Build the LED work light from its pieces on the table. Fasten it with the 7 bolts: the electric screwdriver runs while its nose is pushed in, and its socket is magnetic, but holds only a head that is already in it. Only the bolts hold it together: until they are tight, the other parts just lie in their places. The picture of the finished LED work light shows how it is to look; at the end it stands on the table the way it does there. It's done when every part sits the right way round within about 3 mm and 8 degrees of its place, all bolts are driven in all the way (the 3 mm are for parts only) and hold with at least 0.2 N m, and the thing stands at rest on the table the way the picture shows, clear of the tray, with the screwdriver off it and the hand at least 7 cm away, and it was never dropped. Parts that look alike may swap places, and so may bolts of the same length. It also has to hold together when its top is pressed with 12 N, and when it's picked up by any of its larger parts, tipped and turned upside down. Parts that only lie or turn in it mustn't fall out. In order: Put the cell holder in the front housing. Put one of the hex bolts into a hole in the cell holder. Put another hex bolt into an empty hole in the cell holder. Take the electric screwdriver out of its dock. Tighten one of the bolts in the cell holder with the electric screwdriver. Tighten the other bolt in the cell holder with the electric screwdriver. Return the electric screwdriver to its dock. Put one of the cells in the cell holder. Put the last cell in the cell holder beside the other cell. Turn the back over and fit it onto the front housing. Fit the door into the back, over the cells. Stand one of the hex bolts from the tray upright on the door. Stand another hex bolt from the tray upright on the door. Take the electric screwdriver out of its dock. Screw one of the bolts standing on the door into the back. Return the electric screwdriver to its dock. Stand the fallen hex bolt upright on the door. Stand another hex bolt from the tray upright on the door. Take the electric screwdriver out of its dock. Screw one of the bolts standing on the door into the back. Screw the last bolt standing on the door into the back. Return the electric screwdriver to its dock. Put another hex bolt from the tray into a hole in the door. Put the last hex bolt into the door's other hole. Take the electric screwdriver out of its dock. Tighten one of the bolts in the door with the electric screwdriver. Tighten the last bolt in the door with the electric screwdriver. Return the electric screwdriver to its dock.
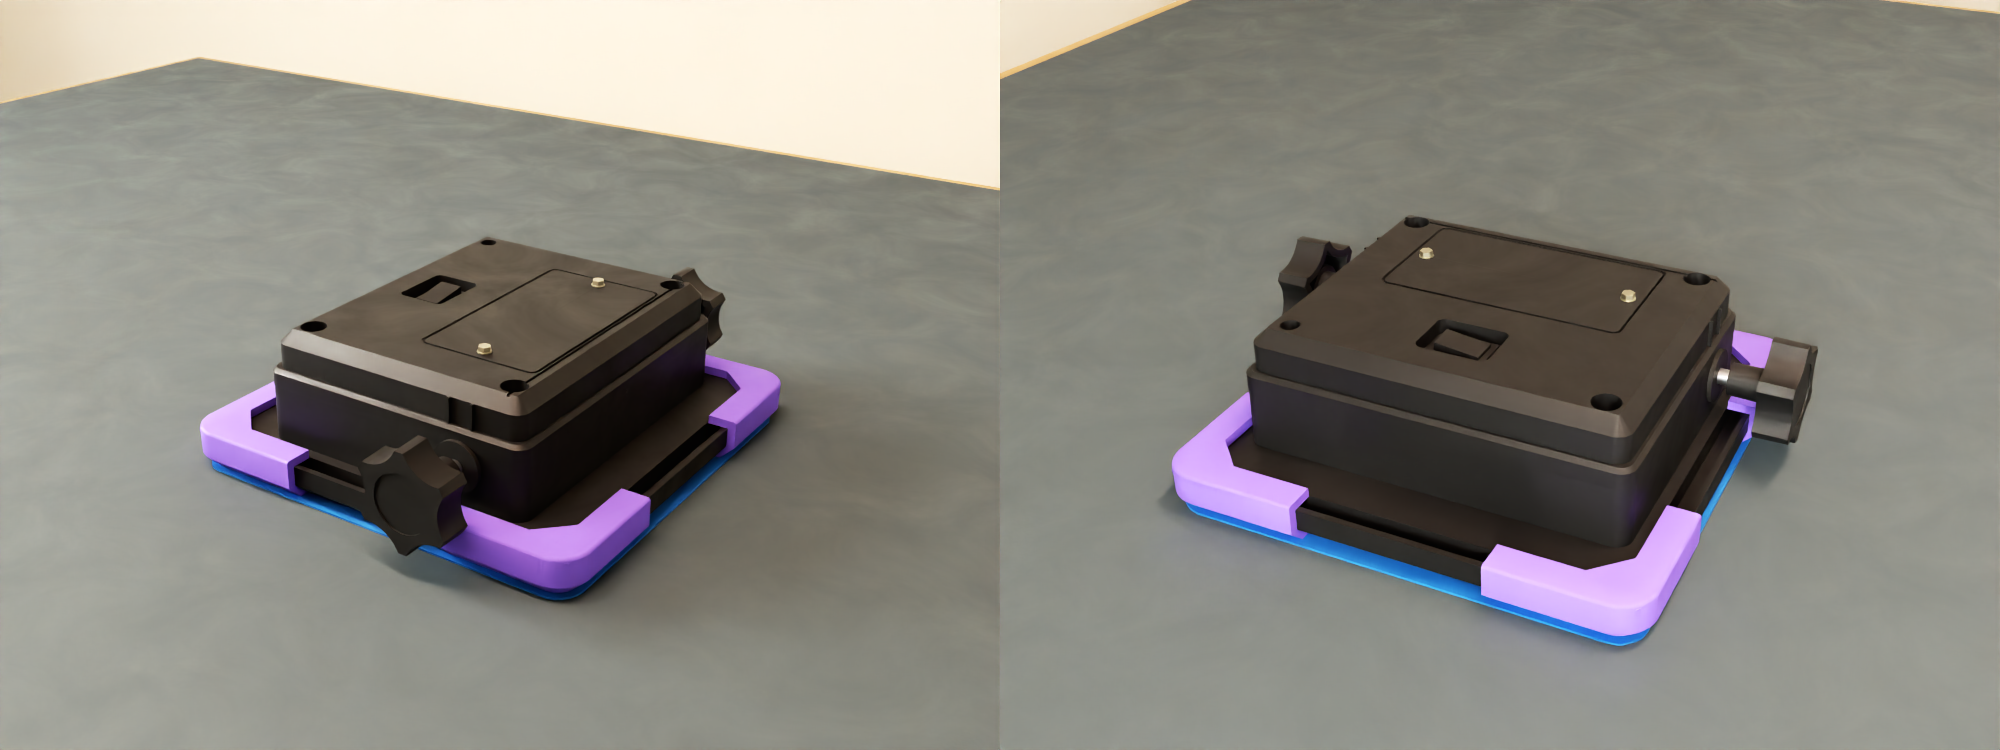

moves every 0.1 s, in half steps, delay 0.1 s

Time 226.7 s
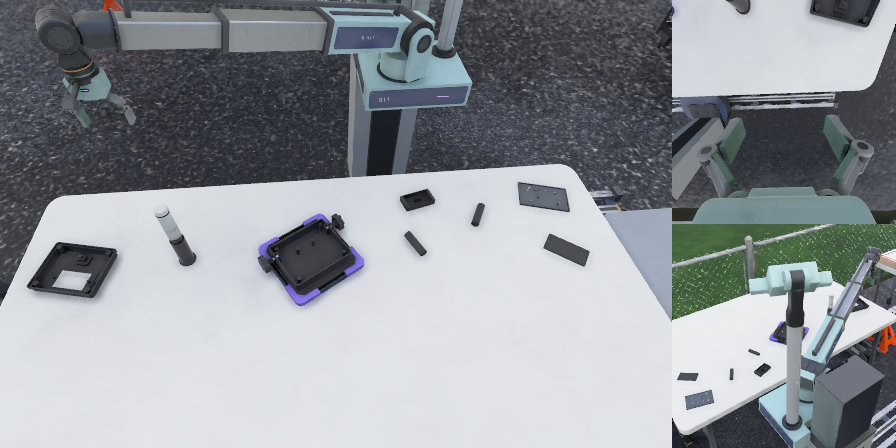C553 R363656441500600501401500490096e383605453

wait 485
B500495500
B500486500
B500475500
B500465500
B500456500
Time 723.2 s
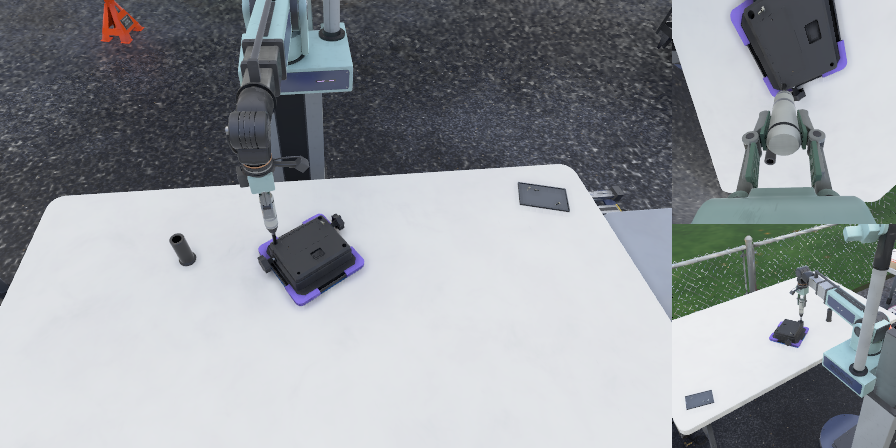C553 R460682397500600501525500403034e459627422

hold
R500494500
R500472500
R499442498
R497410499498500501500
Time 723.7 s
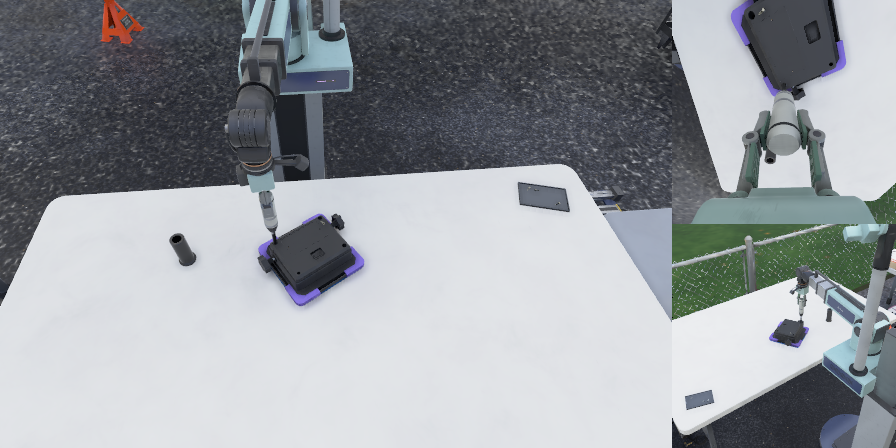C553 R460678397500600500525500403034e459624422

R484392499496504500500
R454394497491510500500
R421410498489516501500
R393434498491520500500
R379454498494522501500
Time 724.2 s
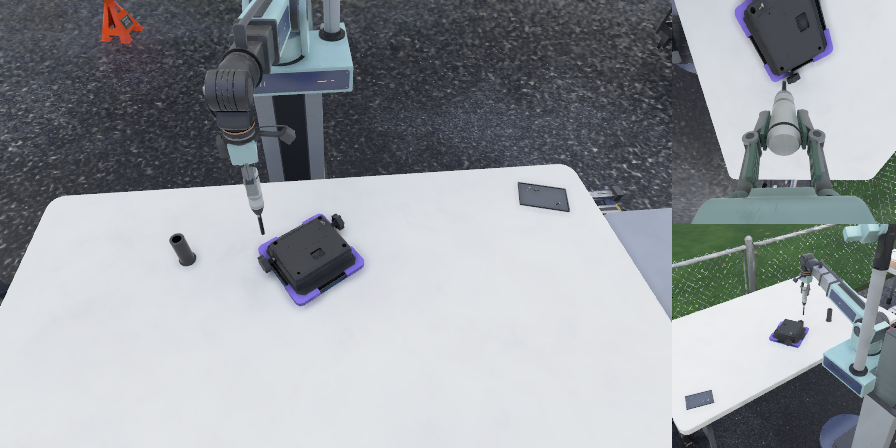C553 R447658397500600495516495401034e450607424

R370468498496524500500
R367474495498526501500
R365482496500526500500
R365488496503526501500
R366496497503524501500
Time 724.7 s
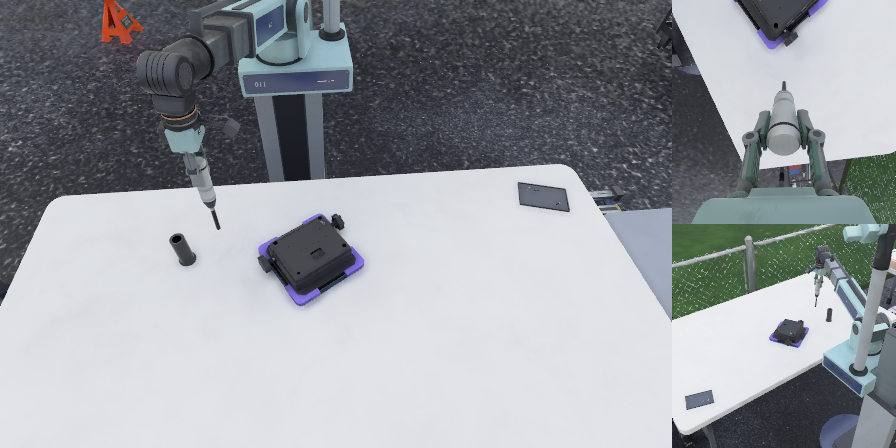C553 R422654396500600494500494400034e428603423

R366504497504524500500
R369514498506522499500
R388538498508520498500
R426574498
R464604499504506500500
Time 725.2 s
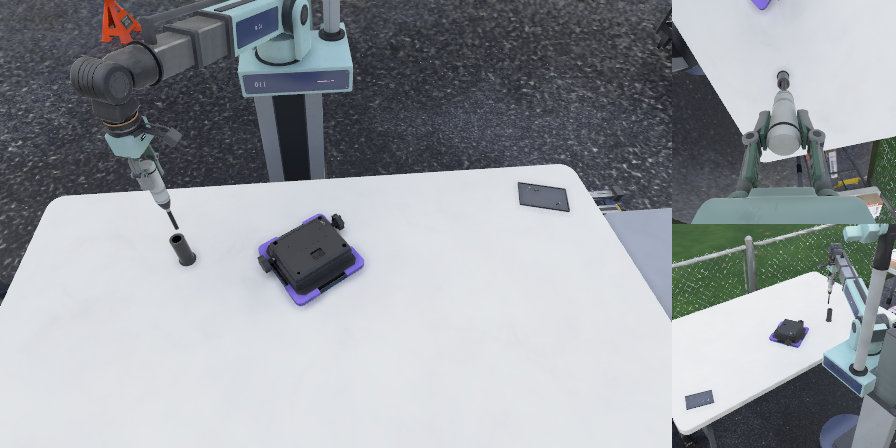C553 R398659396500600498485498401034e406607420

R489620501
R498616501
R501600502
R501574502
R501542502
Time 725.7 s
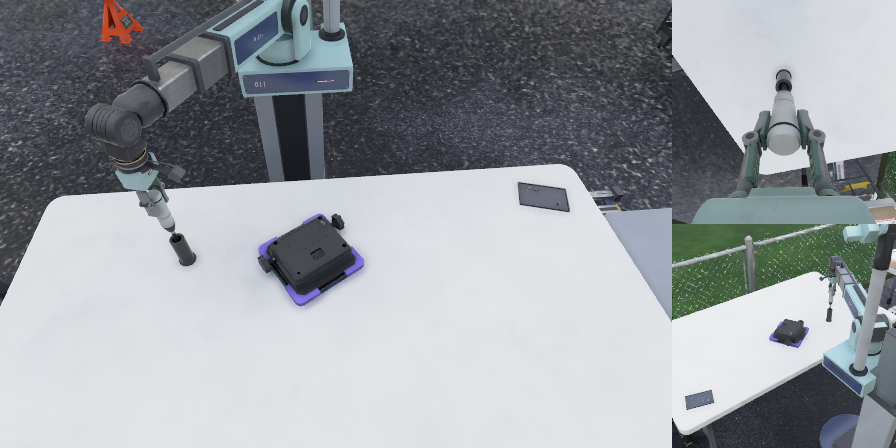C553 R396683396500600499484499401034e405627420

hold
hold
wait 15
R500502500
R500514500
R500532500
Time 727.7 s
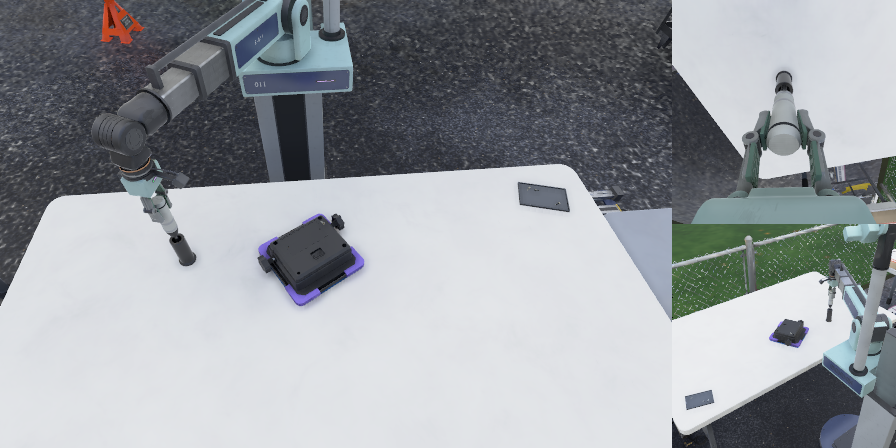C553 R396685396500600499484499401034e405629420

R500544500
R500538500
R500522500
hold
R500500500
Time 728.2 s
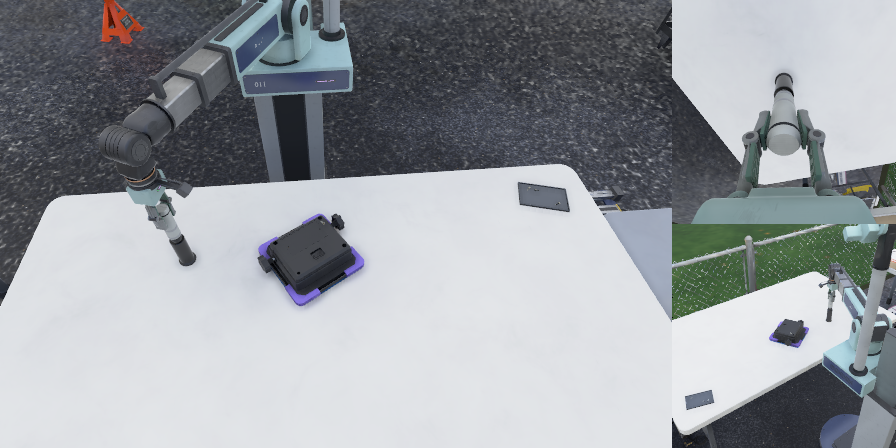C553 R396692396500600499484499401034e405635420

hold
hold
hold
hold
R500500500500500500522
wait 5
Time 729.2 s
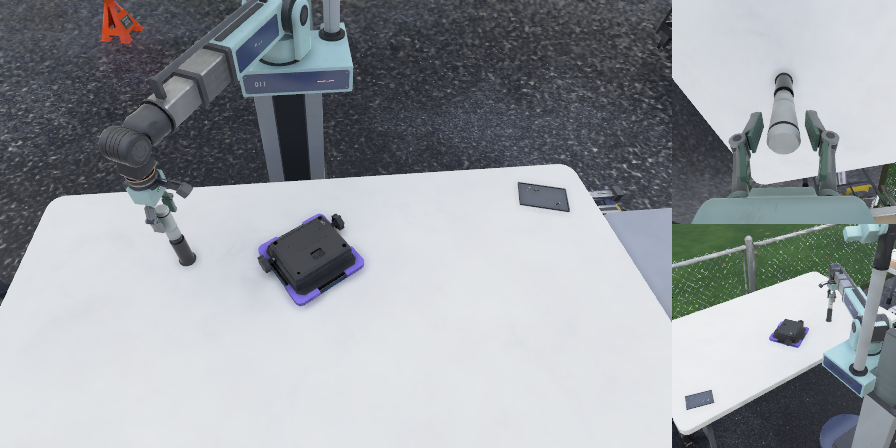C553 R396692396500600499484499401056e405635419

hold
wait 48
R500492500
R500468500
R501436502
R498400501
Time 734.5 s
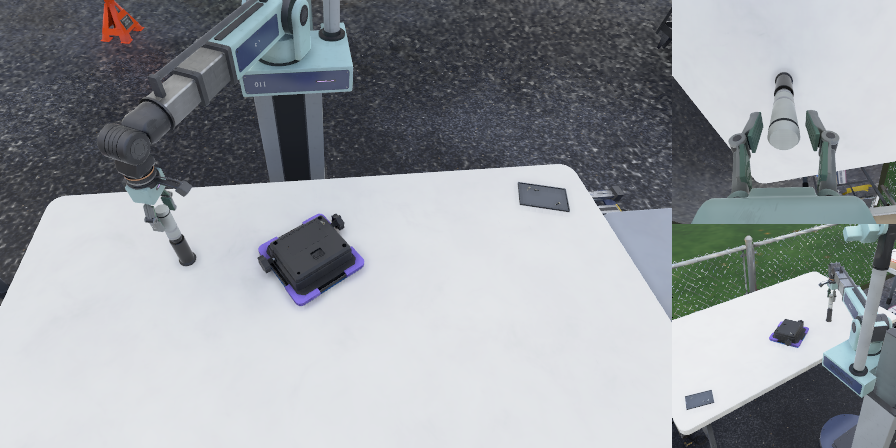C553 R396688396500600499484499401056e405631420

R505384502500508500500
R521390503496526502500
R543414506492548502503
R562446508489568501500
R572472512488582499493
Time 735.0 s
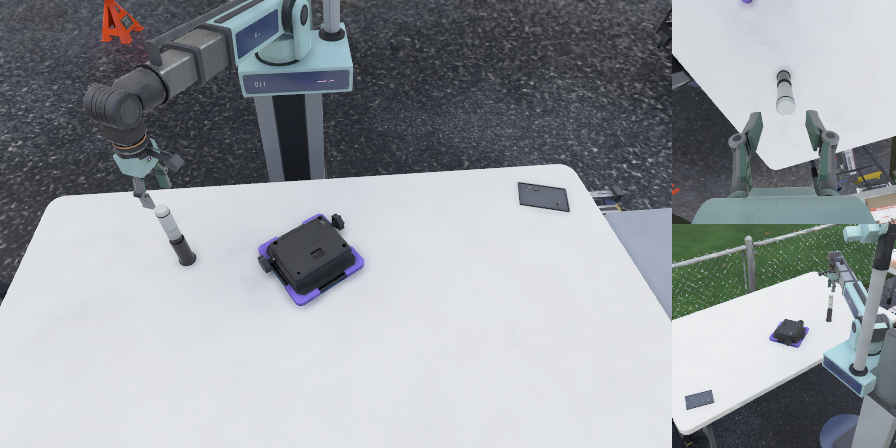C553 R403667397498600495458495409059e411615422

R577490512489588496500
R579498513490590494484
R579502513490590494500
R580506515491590491496
R580508515490590489500
